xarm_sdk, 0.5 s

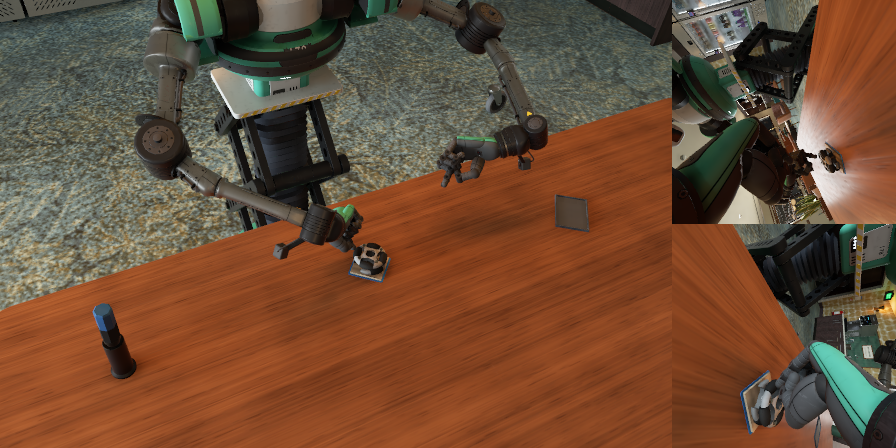R 436 -15 817, 18 52 -84, -96 26 -4, 0, tips 21 44 80, 17 48 124, 6 43 74, -10 40 66, -22 38 60. L 422 220 904, 33 -85 -40, 94 33 7, 0, tips 21 -44 81, 17 -47 124, 7 -44 74, -10 -40 66, -23 -39 60. Base. Camera 1259 -472 1810, -64 32 -70, 44 90 2
right.set_servo_cartesian([436.2, -14.9, 817.1, -177.1, 33.1, -103.5])
right.set_gripper_position(0)
right.move_thumb(20.8, 44.0, 80.2)
right.move_index(17.3, 47.9, 124.1)
right.move_middle(5.8, 43.1, 74.1)
right.move_ring(-10.1, 40.4, 66.4)
right.move_little(-21.9, 38.3, 59.9)
left.set_servo_cartesian([421.9, 220.5, 904.4, 170.6, 65.9, 100.9])
left.set_gripper_position(0)
left.move_thumb(20.7, -43.9, 80.6)
left.move_index(17.4, -46.9, 124.2)
left.move_middle(6.6, -43.5, 74.2)
left.move_ring(-9.7, -39.8, 66.0)
left.move_little(-22.5, -38.9, 59.8)
base.move(0.0, 0.0, 0.0)

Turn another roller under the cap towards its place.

right.set_servo_cartesian([437.5, -13.7, 812.1, -177.1, 33.1, -103.5])
right.move_thumb(20.7, 43.9, 80.1)
right.move_index(16.3, 50.9, 125.1)
right.move_middle(5.8, 43.1, 74.0)
right.move_ring(-10.3, 40.2, 67.0)
right.move_little(-21.7, 38.3, 59.8)
left.set_servo_cartesian([421.9, 220.5, 904.4, 170.9, 65.8, 101.2])
left.move_thumb(20.5, -44.3, 80.6)
left.move_index(17.2, -47.7, 124.8)
left.move_middle(6.6, -43.7, 73.5)
left.move_ring(-9.8, -40.5, 65.2)
